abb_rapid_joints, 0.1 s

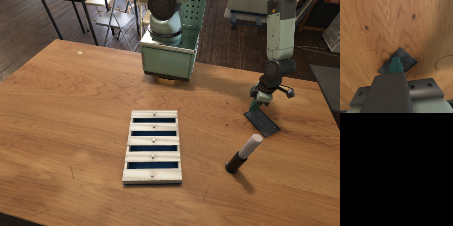R joints -83 58 -24 97 40 33 125, 209 433 69, 0 2 -100, -100 1 0, 0. Camera 777 154 651, -61 -11 -79, -22 97 4
MoveAbsJ [-82.6,57.8,-24.0,97.2,40.0,33.0,125.3], vmax, fine, tool0;
g_MoveTo 0.0;

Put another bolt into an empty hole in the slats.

MoveAbsJ [-85.3,61.1,-25.3,92.4,40.0,35.6,130.6], vmax, fine, tool0;
